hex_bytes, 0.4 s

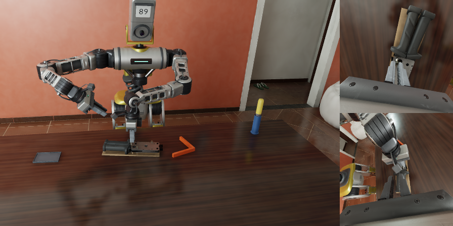R -273 580 1172, 70 66 27, 16 23 -96, 16. L -148 736 1200, 0 100 1, -2 -1 100, 8. Base. Camera 823, 2 44 90, 100 -5 0

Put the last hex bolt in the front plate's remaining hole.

800800800800800800DB57F080A85C800800800FFB800800800
